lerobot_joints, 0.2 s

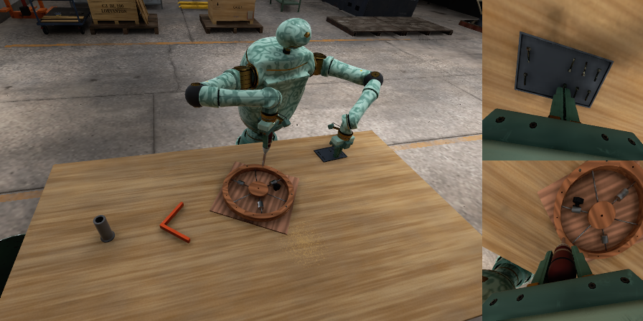R joints 120 69 -96 127 -117 108 -7, 431 -285 942, 7 5 -100, 50 -87 -1, 35. L joints 107 28 -113 100 -114 80 -138, 508 125 775, 0 0 -100, 11 99 0, 2. Torso joints 213. Base. Camera 1127 -873 1631, -62 41 -66, 50 86 6
{"right_j1.pos": 119.9, "right_j2.pos": 69.3, "right_j3.pos": -95.9, "right_j4.pos": 127.3, "right_j5.pos": -116.6, "right_j6.pos": 108.2, "right_j7.pos": -6.7, "right_grip.pos": 32, "left_j1.pos": 106.8, "left_j2.pos": 28.5, "left_j3.pos": -113.4, "left_j4.pos": 99.6, "left_j5.pos": -114.0, "left_j6.pos": 80.3, "left_j7.pos": -138.4, "left_grip.pos": 2, "t1.pos": 213.2, "forward.pos": 0.0, "left.pos": 0.0, "turn_left.pos": 0.0}

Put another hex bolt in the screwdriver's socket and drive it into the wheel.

{"right_j1.pos": 119.6, "right_j2.pos": 69.1, "right_j3.pos": -96.0, "right_j4.pos": 128.1, "right_j5.pos": -117.4, "right_j6.pos": 107.9, "right_j7.pos": -5.6, "right_grip.pos": 22, "left_j1.pos": 106.8, "left_j2.pos": 28.4, "left_j3.pos": -113.4, "left_j4.pos": 99.5, "left_j5.pos": -114.0, "left_j6.pos": 80.3, "left_j7.pos": -138.4, "left_grip.pos": 0, "t1.pos": 213.0, "forward.pos": 0.0, "left.pos": 0.0, "turn_left.pos": 0.0}
